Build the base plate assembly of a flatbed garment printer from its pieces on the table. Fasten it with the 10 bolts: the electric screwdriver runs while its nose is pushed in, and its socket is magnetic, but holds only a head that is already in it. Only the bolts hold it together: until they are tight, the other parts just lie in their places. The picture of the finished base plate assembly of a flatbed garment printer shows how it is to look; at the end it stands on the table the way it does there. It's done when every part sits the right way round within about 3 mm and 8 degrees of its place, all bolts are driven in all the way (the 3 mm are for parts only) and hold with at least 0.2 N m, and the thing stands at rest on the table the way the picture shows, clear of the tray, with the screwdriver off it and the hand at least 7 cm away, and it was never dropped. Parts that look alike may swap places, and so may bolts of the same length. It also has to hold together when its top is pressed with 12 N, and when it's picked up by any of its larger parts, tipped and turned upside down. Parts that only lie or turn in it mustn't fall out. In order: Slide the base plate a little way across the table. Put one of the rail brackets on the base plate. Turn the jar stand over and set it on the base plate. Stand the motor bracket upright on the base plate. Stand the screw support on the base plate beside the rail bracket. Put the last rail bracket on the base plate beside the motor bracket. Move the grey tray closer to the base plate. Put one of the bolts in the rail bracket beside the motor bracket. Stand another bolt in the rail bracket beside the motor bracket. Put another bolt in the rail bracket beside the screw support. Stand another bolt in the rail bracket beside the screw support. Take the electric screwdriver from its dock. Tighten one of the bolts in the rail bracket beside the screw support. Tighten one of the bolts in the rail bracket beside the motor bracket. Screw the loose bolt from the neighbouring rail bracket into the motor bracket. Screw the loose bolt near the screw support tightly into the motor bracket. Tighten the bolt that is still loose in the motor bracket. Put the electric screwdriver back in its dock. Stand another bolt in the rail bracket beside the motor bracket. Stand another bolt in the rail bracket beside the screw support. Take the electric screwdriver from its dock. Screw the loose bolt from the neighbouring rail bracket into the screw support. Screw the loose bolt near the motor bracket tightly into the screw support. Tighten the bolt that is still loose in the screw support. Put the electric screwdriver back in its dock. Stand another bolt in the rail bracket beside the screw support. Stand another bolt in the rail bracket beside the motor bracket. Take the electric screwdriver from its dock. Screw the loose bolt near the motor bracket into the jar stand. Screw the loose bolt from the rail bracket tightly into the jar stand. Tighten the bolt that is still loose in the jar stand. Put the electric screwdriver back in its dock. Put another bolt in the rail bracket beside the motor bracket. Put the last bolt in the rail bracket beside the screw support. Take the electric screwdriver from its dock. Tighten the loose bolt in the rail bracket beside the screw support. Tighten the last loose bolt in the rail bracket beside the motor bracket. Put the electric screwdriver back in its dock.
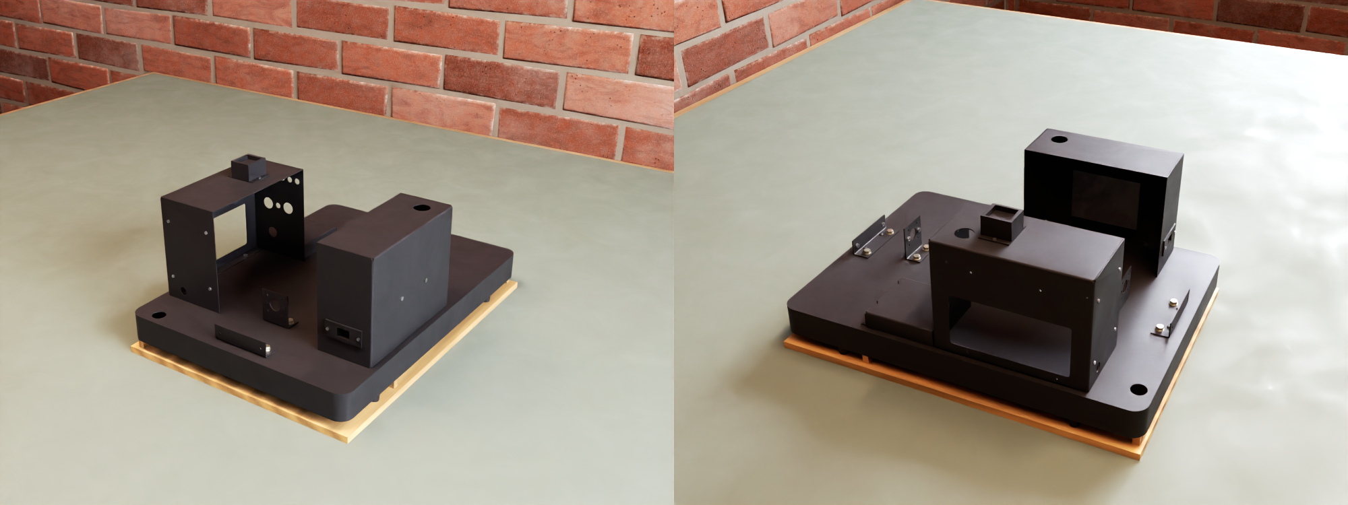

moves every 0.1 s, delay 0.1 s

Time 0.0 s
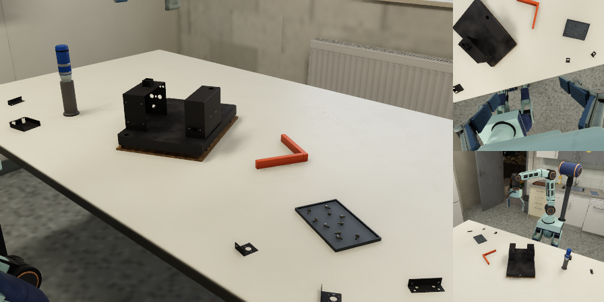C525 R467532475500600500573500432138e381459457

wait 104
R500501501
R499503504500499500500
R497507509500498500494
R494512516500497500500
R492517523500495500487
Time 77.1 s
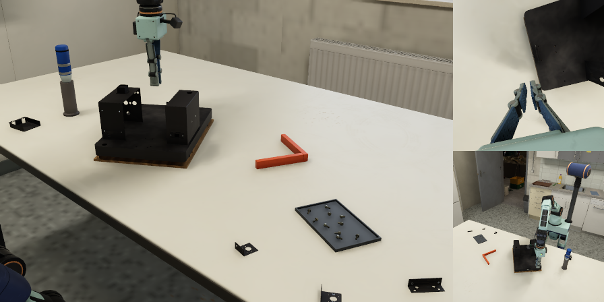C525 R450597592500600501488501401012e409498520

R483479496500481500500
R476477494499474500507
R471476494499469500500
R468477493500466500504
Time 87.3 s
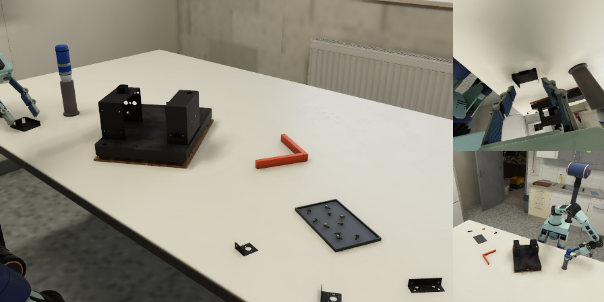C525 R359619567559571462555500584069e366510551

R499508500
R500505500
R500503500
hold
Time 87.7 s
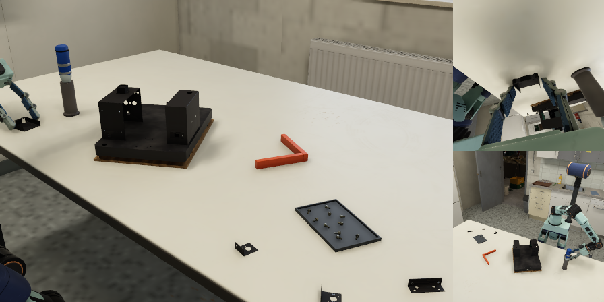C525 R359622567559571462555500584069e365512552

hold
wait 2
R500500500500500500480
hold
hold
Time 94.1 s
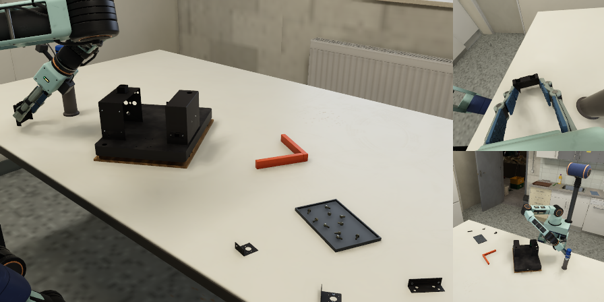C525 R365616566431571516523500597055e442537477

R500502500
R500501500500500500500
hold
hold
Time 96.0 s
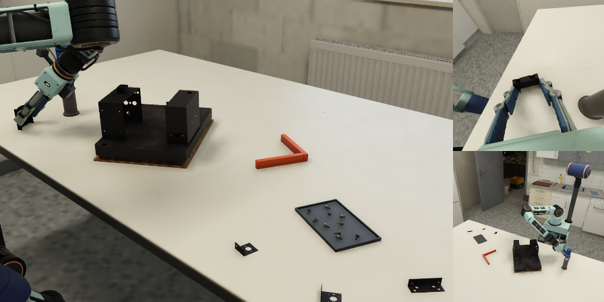C525 R365618566431571516523500597055e442539476

R500501500500500500500
hold
hold
R500501500500500500508
hold
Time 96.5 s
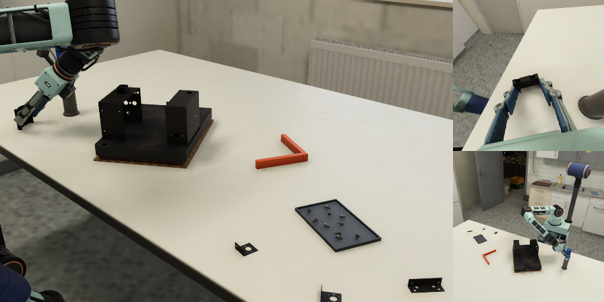C525 R365618566431570516523500597055e442539476

hold
hold
R500501500500500500515
hold
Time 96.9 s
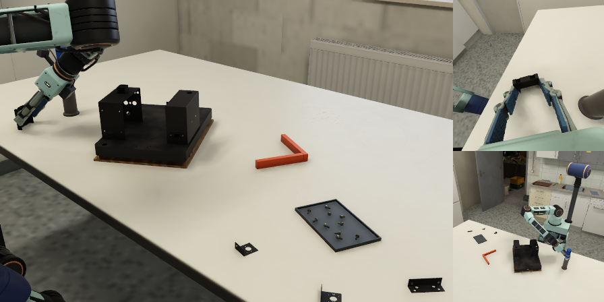C525 R365618565431570516523500597059e442540476

R500500500500500499491
hold
R499500500500500500500
hold
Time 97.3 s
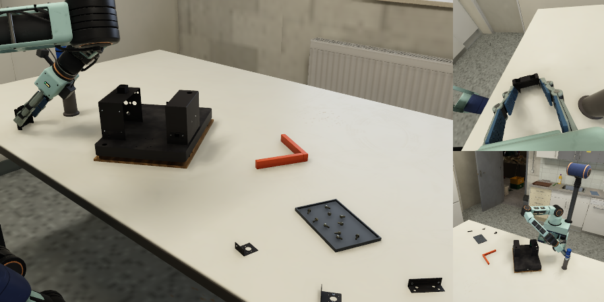C525 R365618565431571516523500597056e442539476

R500500500
hold
R500500500500500500515
hold
R500500500
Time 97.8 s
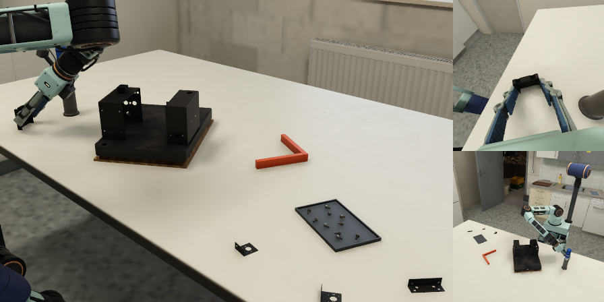C525 R365618566431571516523500597072e442539476

hold
hold
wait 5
R500498500
R500496500
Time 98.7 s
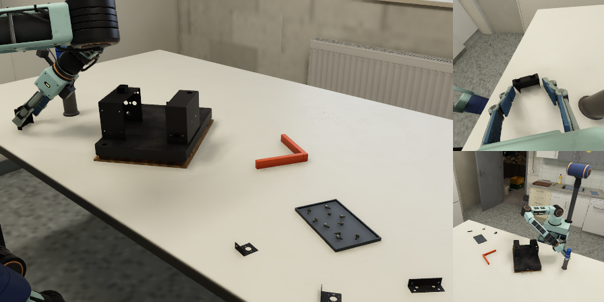C525 R365618566431571516523500597071e442539476

R500496500
hold
hold
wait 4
R500500500500500499500
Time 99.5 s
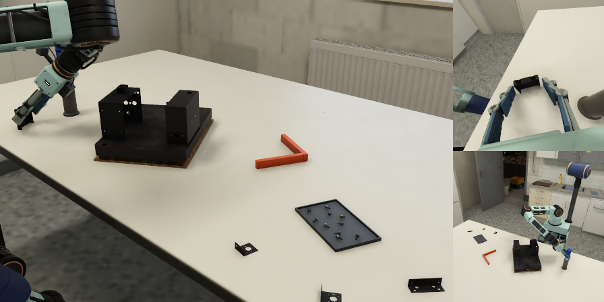C525 R365617566431571516523500597071e442538476

R499499500499500497500
R498498501498500493500
R498497501497500488500
R497497500496500483500
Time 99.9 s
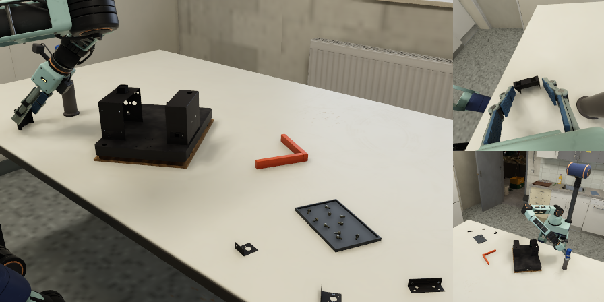C525 R364616566439578514523500597071e440529481

R495497500495500479500
R494497501494500476500
R495497502494500476500
R495497502494500476500e449450544
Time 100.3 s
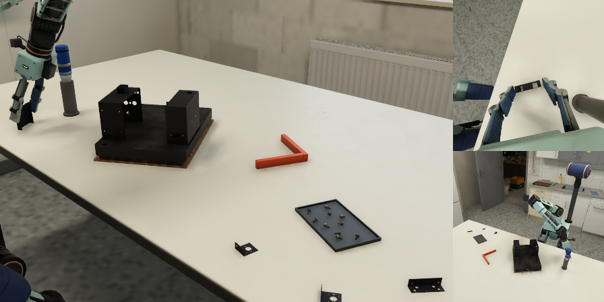C525 R362615566473596506523500597071e425502499

R495497502494500475500
R495497501494500474500
R496498501494500475500e448481541
R496498502494500475500
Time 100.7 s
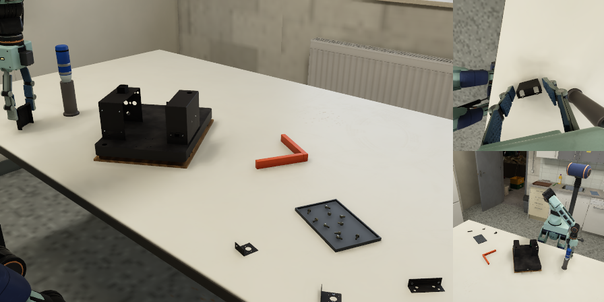C525 R360614567506600498523500597071e401488517

R496498502494500476500
R496498501495499476500
R496500501494499475500
R496500501494500474500
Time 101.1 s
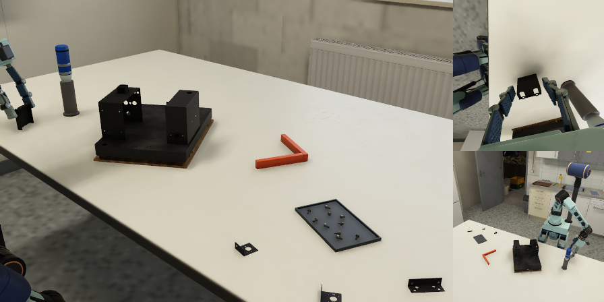C525 R358613567542590490523500597071e380490534

R497500501494500475500e455527536
R497500500494500475500
R497500500494500475500
R497500500494499475500
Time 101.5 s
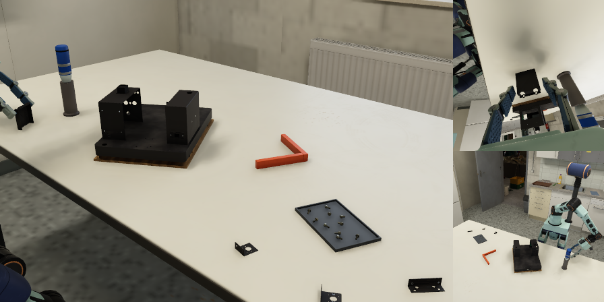C525 R356613568575564482523500597071e359503548

R498501499495499476500
R499501499495500477500e456536514
R500500500495500480500e457530508
R499500500496499484500e462523503
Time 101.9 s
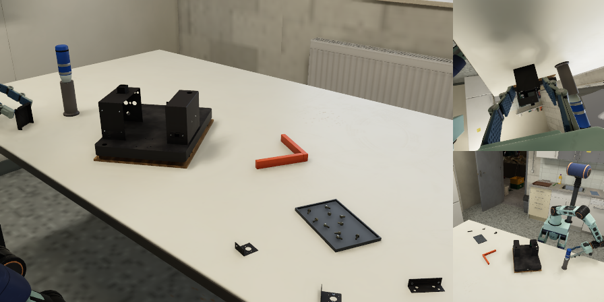C525 R356613568590537478523500597071e340518555

R499500500498499489500
R500500500499499494500e484509499
R501500500499500497500
hold
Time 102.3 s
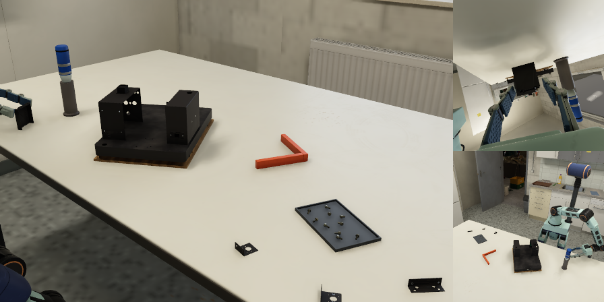C525 R356613568594526478523500597071e332523555

hold
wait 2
R500501500
R500502500e494498499
R500503500500500500503
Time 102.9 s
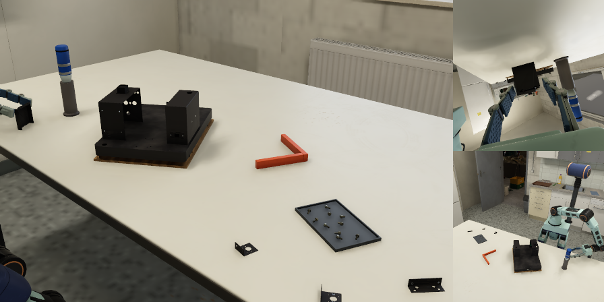C525 R356613568594526478523500597071e331523554

R499504500e492499497
R500504500
R500502500500500500496e491498497
hold
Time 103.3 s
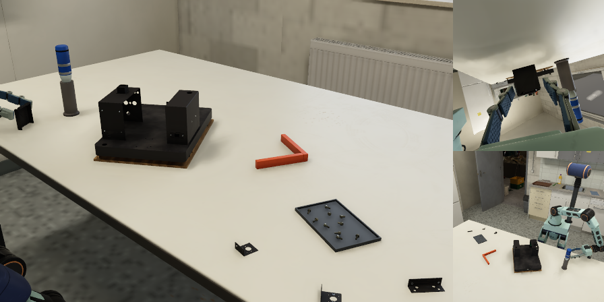C525 R356615568594526478523500597073e328523554

R499501500
R500501500
hold
hold
hold
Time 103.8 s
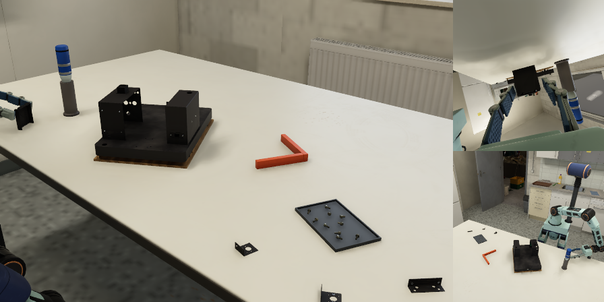C525 R356615568594526478523500597070e327523553

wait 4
R500500500500500500479
hold
hold
hold
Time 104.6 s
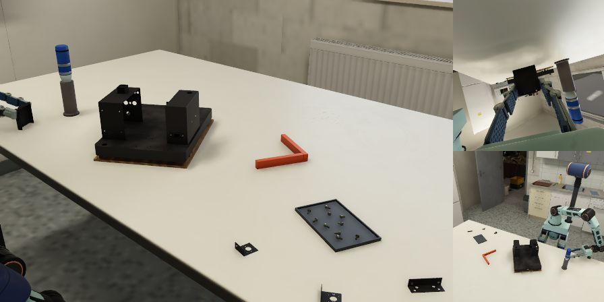C525 R356615568594526478523500597055e327523553

hold
hold
R500500500500500500490
hold
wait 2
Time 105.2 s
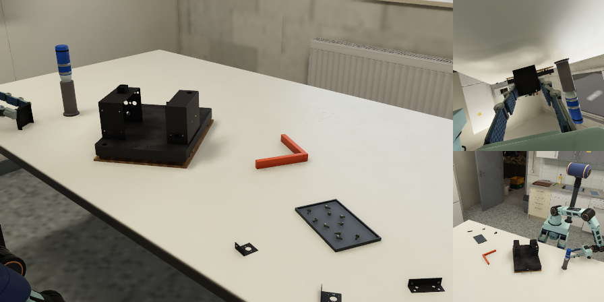C525 R356615568594526478523500597055e327523553

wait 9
R499497500
R499492500
R500486500501500502500
R501482500501500504500
R501481499502500508500
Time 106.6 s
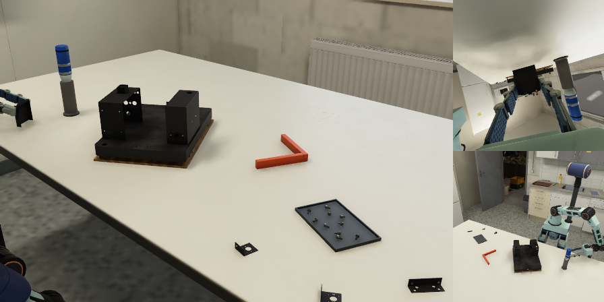C525 R356609568593529479523500597055e329516552

R502483499503500512500
R503488499504500517500
R504492499504501521500
R504495499505501523500
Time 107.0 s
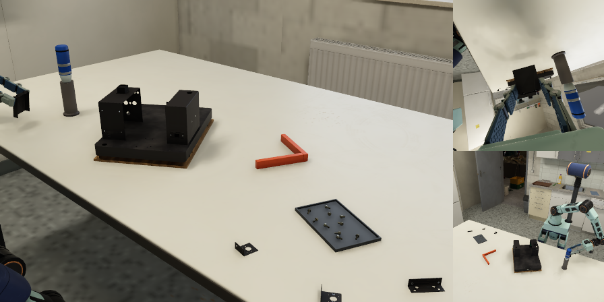C525 R357604567583552481522500597055e340498545

R504496499506501524500
R505496499506500524500
R505496499505500524500
R505497498505500524500
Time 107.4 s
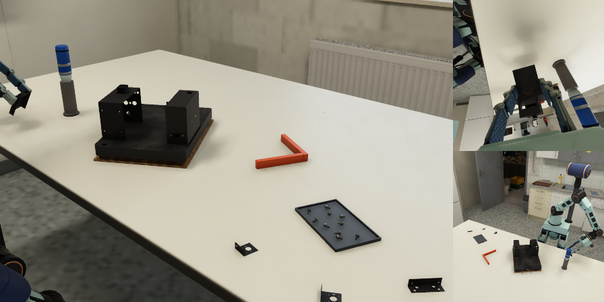C525 R359602567563577486522499597055e356481531

R506498498505501525500
R507498498505501525500
R507497499505500525500
R508498499506500524500
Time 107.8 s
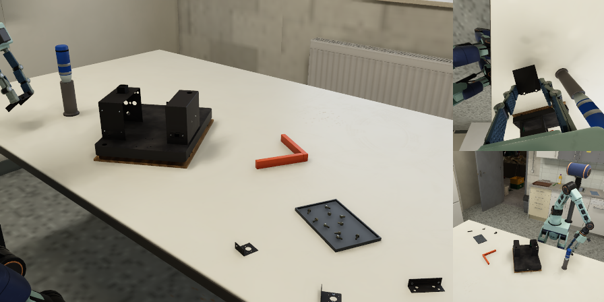C525 R362601566530595493523500597055e370471514

R508499498506500524500
R508500498505500524500
R508501498505500523500
R506507499504500519500
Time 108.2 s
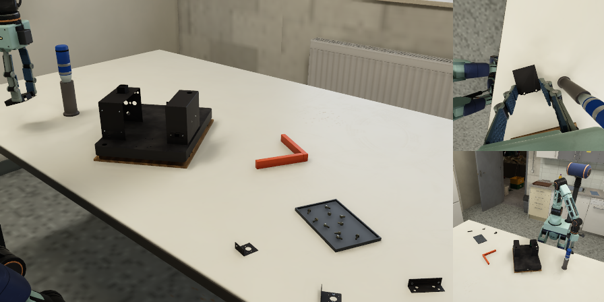C525 R365601565495600501523500597055e385470502

R505513499503500515500
R503518499502500509500
R501519499502501505500
R499516500
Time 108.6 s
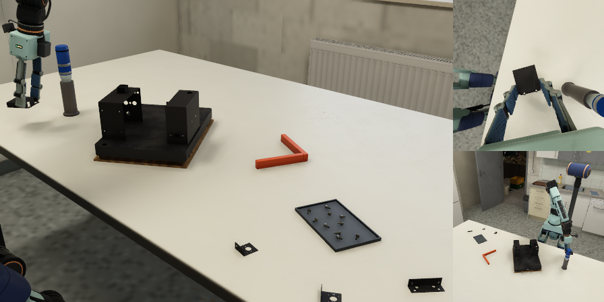C525 R367608565475597506523500597055e398477502

R500510500500500500500
R500505500
hold
hold
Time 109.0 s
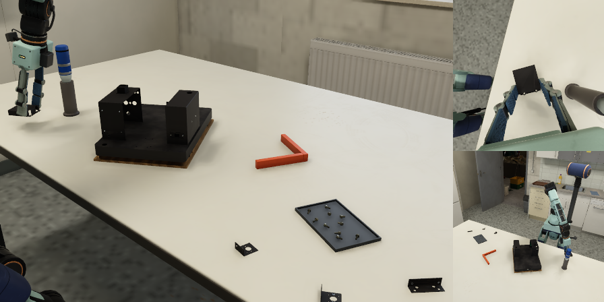C525 R367611565475597506523500597055e399478503

hold
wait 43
R500496500
R500492500500501500500
R502483500500504500500
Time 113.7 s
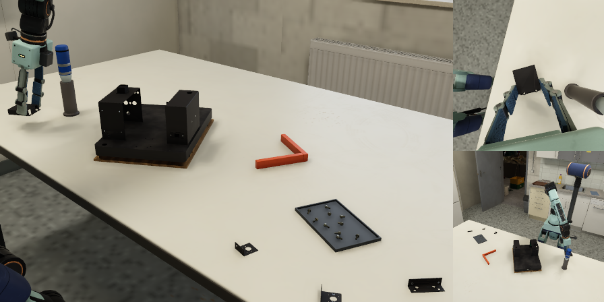C525 R367609565475597506524500597055e399477502

R505474500500507500500
R506465501500511501500
R508459501500515501500
R510456501500518500500
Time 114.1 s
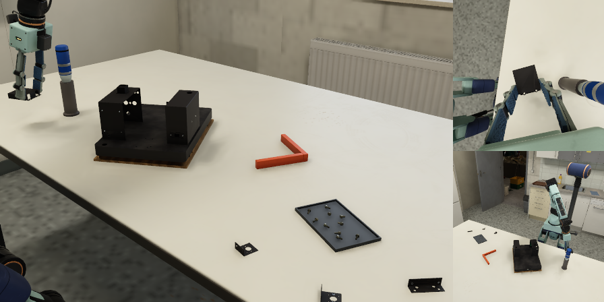C525 R370594565476597511540499592055e391469491

R511455502500520500500
R512455501499521501500
R512457500499521501500
R514463501500523501500
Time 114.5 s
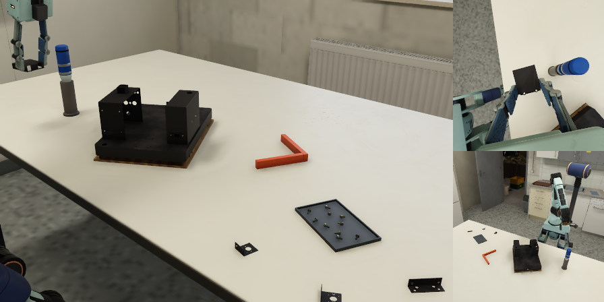C525 R375575566481597517566500575055e373460481

R516469502500526500500
R519480502500530500500
R520490501500532500500
R521496501500534500500
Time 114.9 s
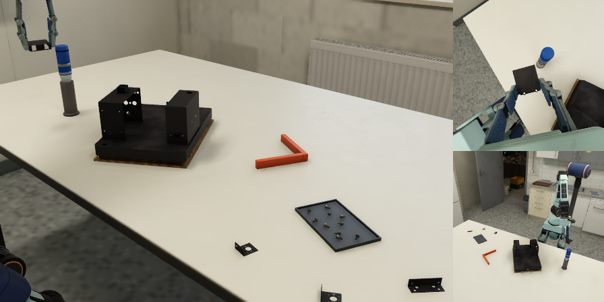C525 R384565566491596525594500534055e357458478

R521498502500535500500
R522499502500536500500
R522500501500536500500
R522501500500536500500
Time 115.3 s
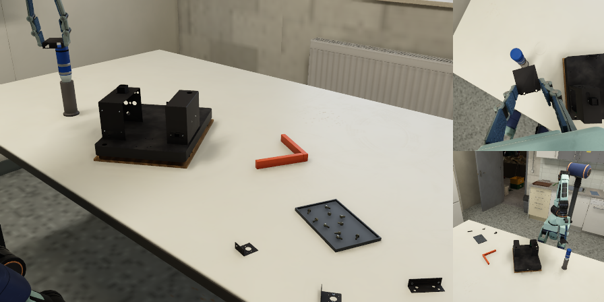C525 R392565567503596526599500487055e355458478

R521501500500536499500
R521502500500537499500
R521504500500536500500e524504502
R522506499501535500500
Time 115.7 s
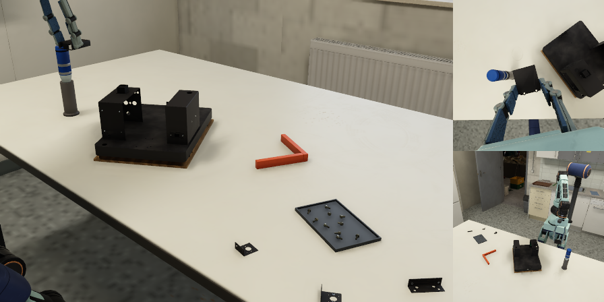C525 R402566567518597519574500432055e363459479

R523507499501536500500
R521507499500537499500
R520508499500537499500
R519508499500536500500
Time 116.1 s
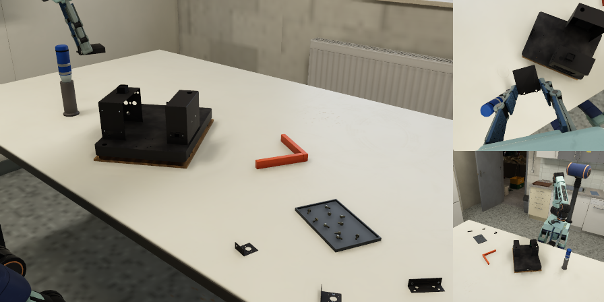C525 R411569566525596509534500406055e374462484

R520509499500536500500e525510519
R519509499500536499500
R519508499500536499500
R518508499501536499500
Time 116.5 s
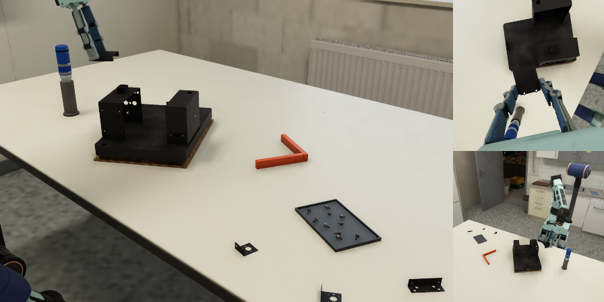C525 R420573566526596493473500404055e383466493

R519509499501536500500
R519509499500536500500e521516519
R519509499500535499500
R519509499500535499500
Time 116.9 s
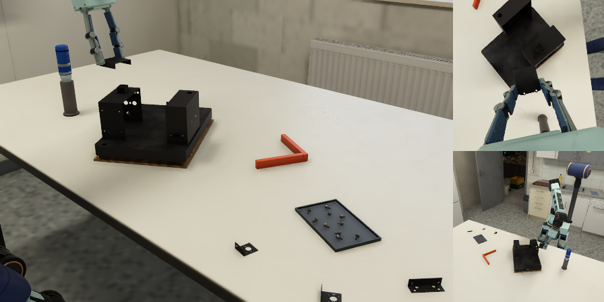C525 R428577565520596482431500427055e391473502

R518508500500535500500
R519508500500536500500
R519508500500535499500e517518513
R518509501500534499500
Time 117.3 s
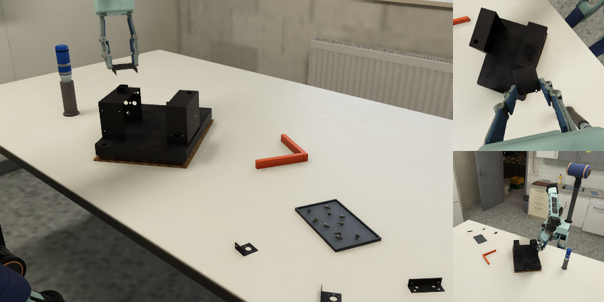C525 R437581566505596473402500480055e399481509

R517512501500531499500
R513517500500525499500
R510522500500519500500
R506528500501512500500
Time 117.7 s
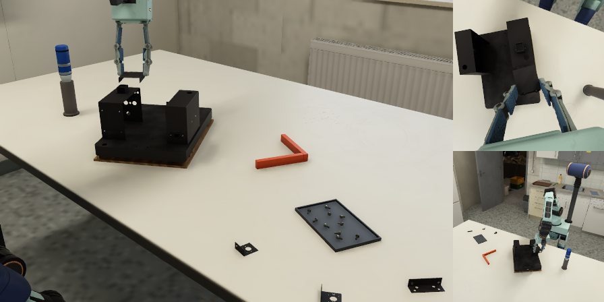C525 R442588566496596473401500513055e405488514

R503532500501505499500
R501532500500502499500e509513505
R500528500
R500522500
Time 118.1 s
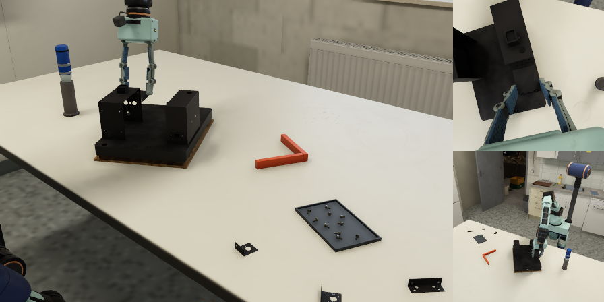C525 R443603566495596473402501519055e408494516

R500514500
R500506501
hold
R500500500
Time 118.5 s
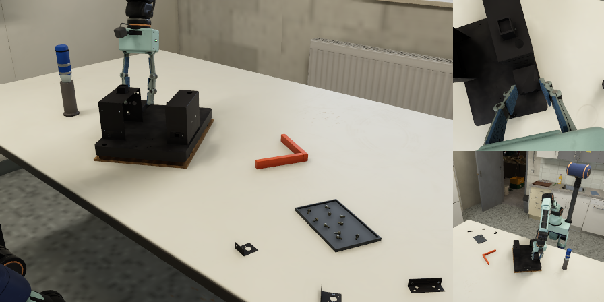C525 R443605566496596473402501518055e409496517

hold
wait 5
R500502499
R499505497
R498508494500500501500e497498502
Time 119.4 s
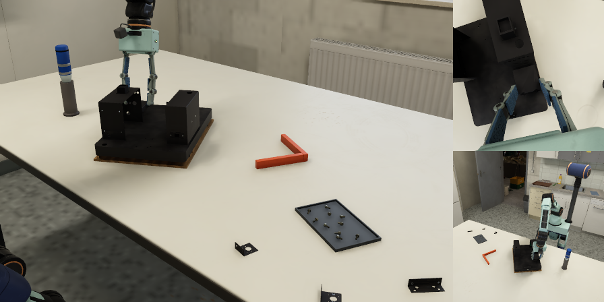C525 R443607565495596473402500518055e409496517

R498509493
R499507496
R500505498
hold
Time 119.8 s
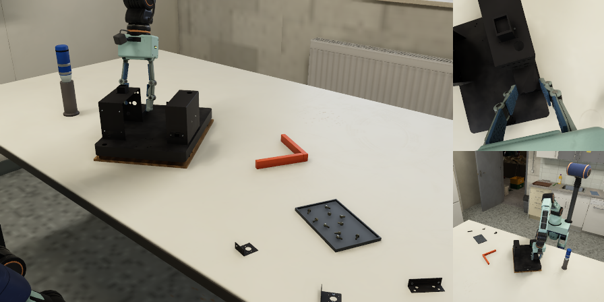C525 R442610563495596473402500518055e409495518

hold
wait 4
R500500500501500499500
R499501501502500498500e493495502
hold
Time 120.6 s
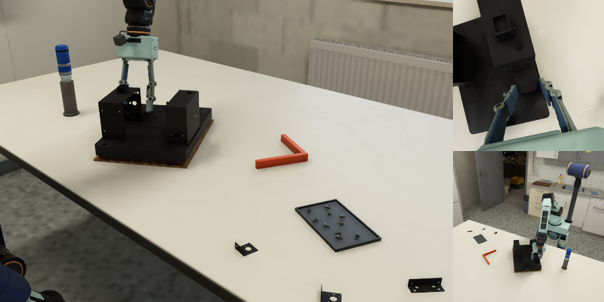C525 R442610563496597474402501518055e407494518

hold
hold
hold
hold
hold
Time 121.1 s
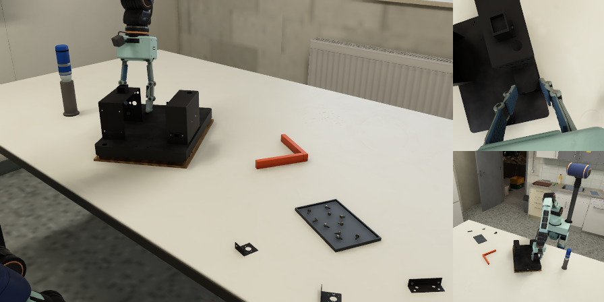C525 R442610564497597475402501518055e407494518

R500500500499500500500
R500500500498500500500
R500500500498500500500
hold
hold
